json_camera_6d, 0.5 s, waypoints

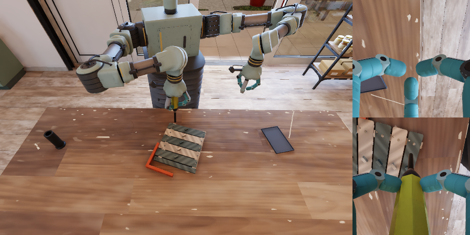R -6 -56 765, 0 62 78, 57 -64 51, 25, tips 0 -21 132, 18 10 132, -17 11 132. L 341 -141 845, 1 63 77, -45 -69 57, 15, tips 0 15 133, 14 -8 133, -14 -8 133. Base. Camera 748, -1 -63 -78
{"right": {"position": [-0.006, -0.056, 0.765], "rotation": [-0.822, -0.445, 0.357, 0.570, -0.642, 0.512], "gripper": 0.025, "thumb": [0.000, -0.021, 0.132], "index": [0.018, 0.010, 0.132], "middle": [-0.017, 0.011, 0.132]}, "left": {"position": [0.341, -0.141, 0.845], "rotation": [-0.895, 0.350, -0.277, -0.446, -0.692, 0.568], "gripper": 0.015, "thumb": [0.000, 0.015, 0.133], "index": [0.014, -0.008, 0.133], "middle": [-0.014, -0.008, 0.133]}, "base": [0.000, 0.000, 0.000]}

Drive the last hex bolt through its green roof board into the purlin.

{"right": {"position": [0.070, 0.005, 0.726], "rotation": [-0.580, -0.635, 0.510, 0.814, -0.453, 0.363], "gripper": 0.010, "thumb": [0.000, -0.010, 0.125], "index": [0.005, 0.000, 0.121], "middle": [-0.003, 0.003, 0.122]}, "left": {"position": [0.342, -0.140, 0.845], "rotation": [-0.895, 0.350, -0.277, -0.446, -0.692, 0.568], "gripper": 0.015, "thumb": [0.000, 0.015, 0.133], "index": [0.014, -0.008, 0.132], "middle": [-0.014, -0.008, 0.133]}, "base": [0.000, 0.000, 0.000]}
